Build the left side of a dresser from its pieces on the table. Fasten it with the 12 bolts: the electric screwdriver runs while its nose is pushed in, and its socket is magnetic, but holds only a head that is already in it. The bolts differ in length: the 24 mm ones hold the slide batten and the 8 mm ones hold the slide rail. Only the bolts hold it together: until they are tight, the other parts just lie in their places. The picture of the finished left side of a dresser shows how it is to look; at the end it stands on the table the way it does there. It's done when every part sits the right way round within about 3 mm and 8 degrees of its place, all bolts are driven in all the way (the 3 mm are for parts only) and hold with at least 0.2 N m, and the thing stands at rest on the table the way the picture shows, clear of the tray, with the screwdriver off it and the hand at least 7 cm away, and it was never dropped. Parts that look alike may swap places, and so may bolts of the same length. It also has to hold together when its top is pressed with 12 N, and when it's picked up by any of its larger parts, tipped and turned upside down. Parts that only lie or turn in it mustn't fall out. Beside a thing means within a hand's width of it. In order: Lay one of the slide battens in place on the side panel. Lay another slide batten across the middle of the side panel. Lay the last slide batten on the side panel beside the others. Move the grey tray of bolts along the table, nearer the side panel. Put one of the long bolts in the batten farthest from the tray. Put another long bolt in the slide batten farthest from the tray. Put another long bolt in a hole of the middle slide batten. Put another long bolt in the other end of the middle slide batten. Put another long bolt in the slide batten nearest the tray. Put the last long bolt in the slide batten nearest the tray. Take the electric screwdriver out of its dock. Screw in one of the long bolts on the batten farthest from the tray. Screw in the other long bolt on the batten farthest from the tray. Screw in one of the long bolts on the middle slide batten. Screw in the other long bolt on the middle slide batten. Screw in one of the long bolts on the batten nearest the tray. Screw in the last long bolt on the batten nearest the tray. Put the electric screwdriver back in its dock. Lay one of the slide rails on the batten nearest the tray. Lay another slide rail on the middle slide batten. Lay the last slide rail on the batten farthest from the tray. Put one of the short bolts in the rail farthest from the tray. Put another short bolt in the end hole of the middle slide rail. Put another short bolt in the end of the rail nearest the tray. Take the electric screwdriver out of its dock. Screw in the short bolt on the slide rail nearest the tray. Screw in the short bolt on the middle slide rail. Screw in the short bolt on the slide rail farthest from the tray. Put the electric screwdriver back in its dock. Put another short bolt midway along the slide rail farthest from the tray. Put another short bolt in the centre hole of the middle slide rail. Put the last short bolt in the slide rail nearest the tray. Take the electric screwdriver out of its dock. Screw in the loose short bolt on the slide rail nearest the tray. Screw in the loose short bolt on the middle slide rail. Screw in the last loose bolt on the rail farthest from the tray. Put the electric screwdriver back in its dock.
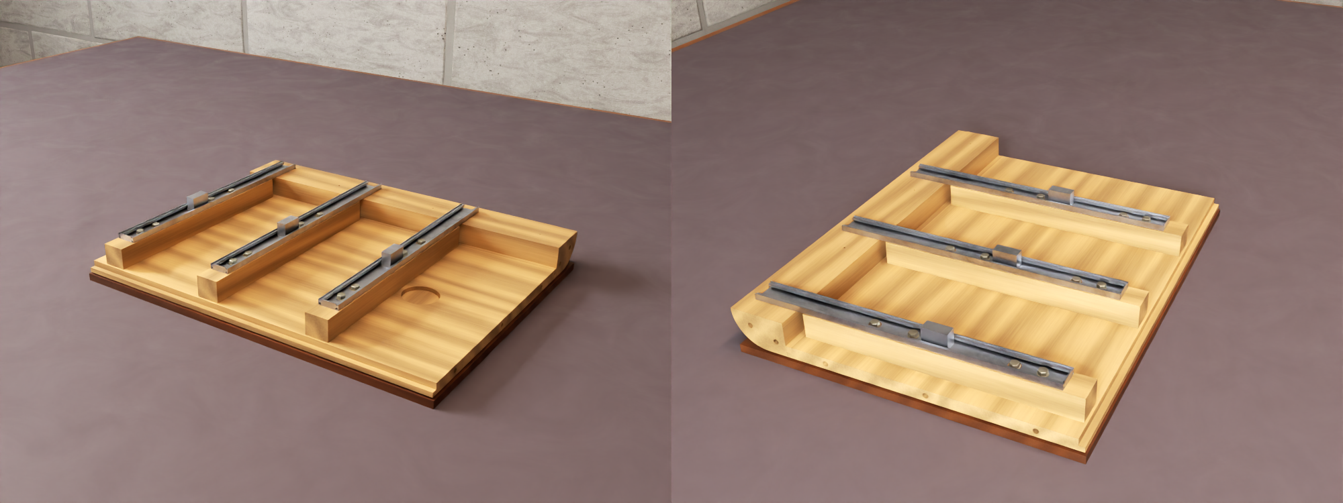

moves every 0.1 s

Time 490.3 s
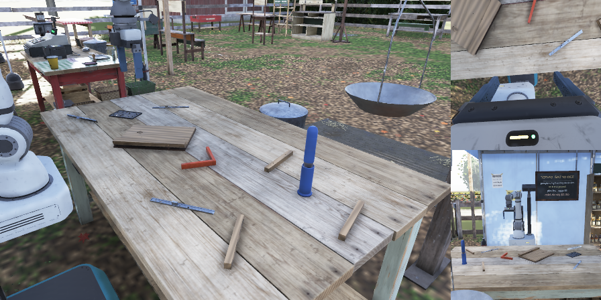C525 R430551497500600500561500420110e344488461

hold
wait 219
R500497500
R500492500e500492500
R500486500e500485500
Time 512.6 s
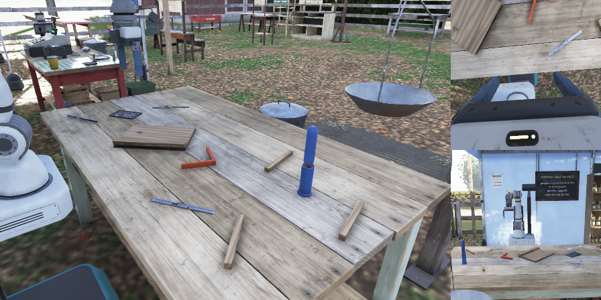C525 R430548497500600500561500420110e344487461

R500481500e500479500
R500477500e500476500
R500472500e500471500
R500469500e500467500
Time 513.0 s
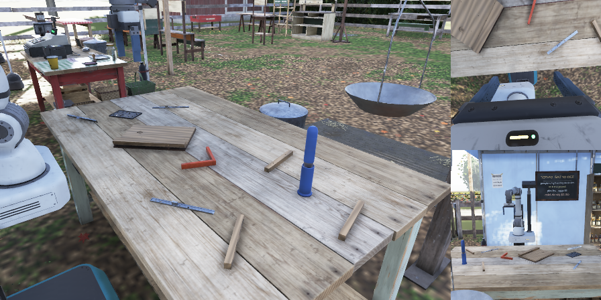C525 R430538497500600500561500420110e344478461

R500466500e500461500
R500465500e500456500
R500465500e500450500
R500465500e500445500
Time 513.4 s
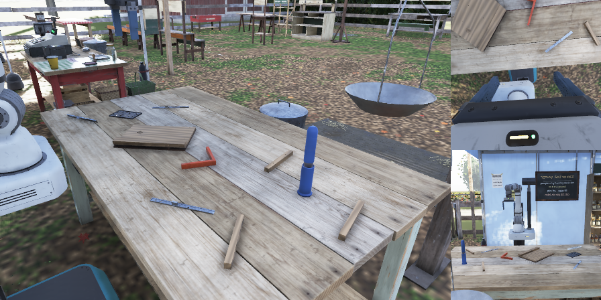C525 R430522497500600500561500420110e344468461

R500467500e500442500
R500470500e500439500
R500474500e500439500
R500479500e500441500
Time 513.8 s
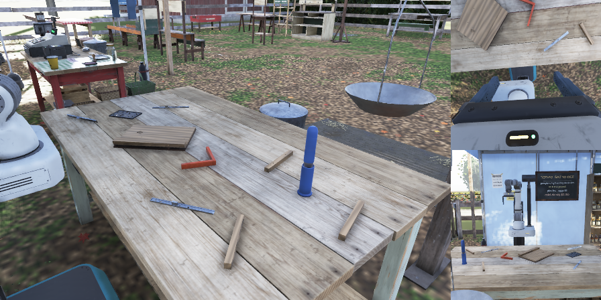C525 R430510497500600500561500420110e344458461

R500484500e500445500
R500489500e500453500
Re500462500
Re500472500
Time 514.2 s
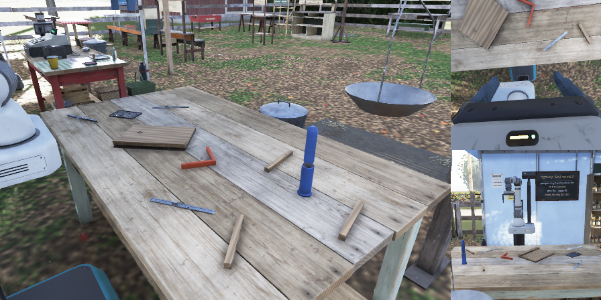C525 R430506497500600500561500420110e344448461

Re500482500
hold
hold
hold
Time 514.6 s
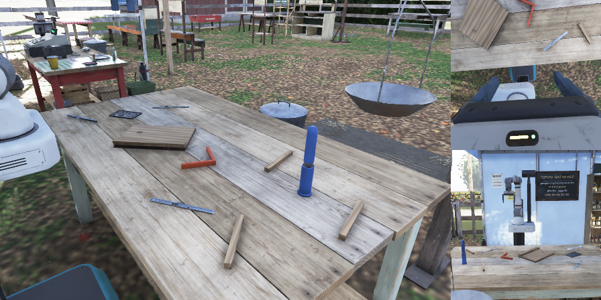C525 R430506497500600500561500420110e344443461

hold
B500500503
R499499503500499500500 B500500509
R497499506500498500500 B500500516
R495500509500497500500 B500500525
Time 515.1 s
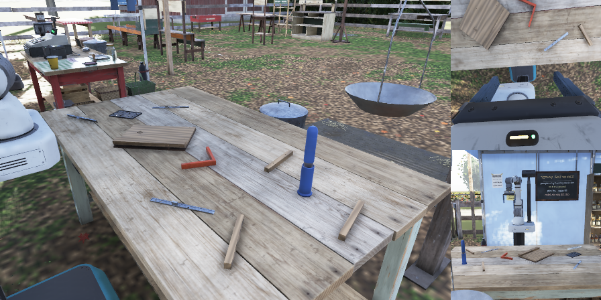C525 R429506500500600500563500422110e344443461

R494500511500497500500 B500500533
R494500512500497500500 B500500540
R493499511500497500500 B500500547
R493499510500497500500 B500500554
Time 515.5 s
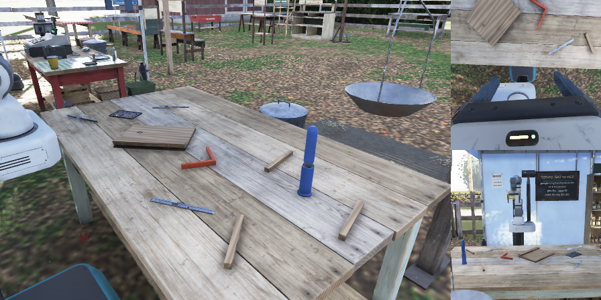C525 R422506511500600499572499430110e343443462

R493500509500497500500 B501501561
R492500510500496500500 B501501569
R492500511500496500500 B500500576
R492499508501497500500 B501501583
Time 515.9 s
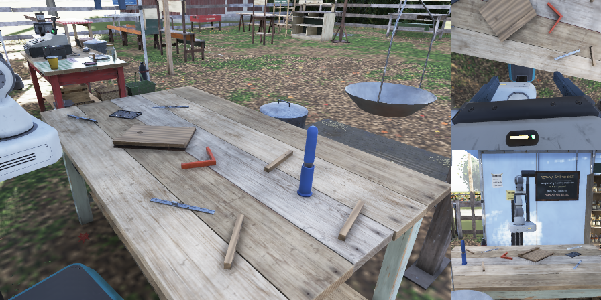C525 R410506526500600499583499445110e342443462

R491500508501497500500 B502503588
R490501511500497500500 B501502594
R492501508499497500500 B498500599
R494498499 B499503602
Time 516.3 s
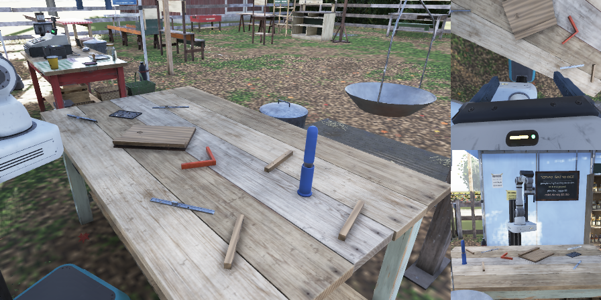C525 R390506542501600499594499466110e341443463

R494499503501499501500 B501506598
R493502509500499501500 B499503602
R499499499500499500500 B498502607
R499497494501499500500 B501507605
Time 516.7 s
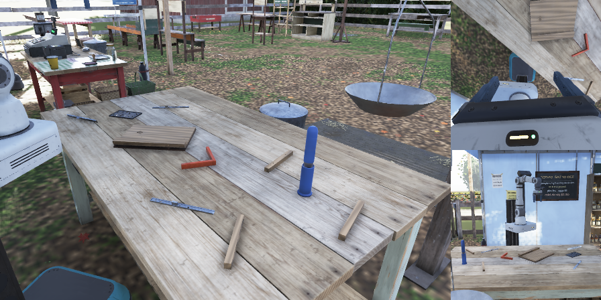C525 R367506552500600500600500491110e339443464

R491502507 B501508606
R494502505 B499503604
R507497493 B501505611
R501498495 B506511603
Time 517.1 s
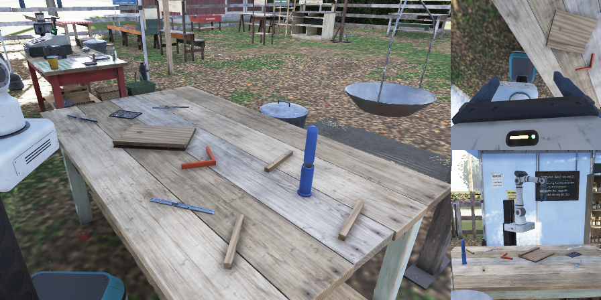C525 R338505555499600501598500520110e335443464

R489504509 B504507595
R510501502500502500500 B502501592
R522495494501501501500 B504506598
R498501503 B503509595
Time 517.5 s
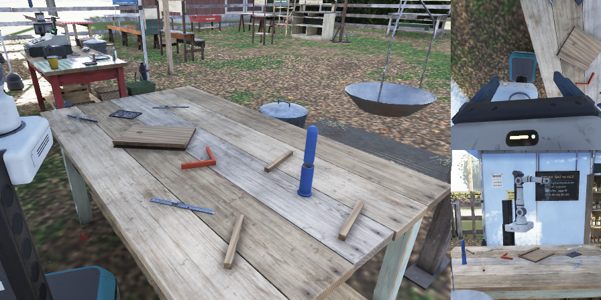C525 R312505555499600501590500543110e330443466

R488504505499500499500 B498503592
R511497497 B497503599
R509496497 B499510591
R486503502500501499500 B498509590
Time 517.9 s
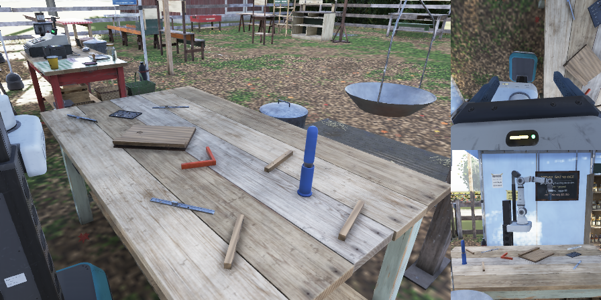C525 R286506548500600500577500563110e327443465

R497501500500501499500 B496505590
B498508593
R500500500 B499513583
R489504501500501499500 B498509579
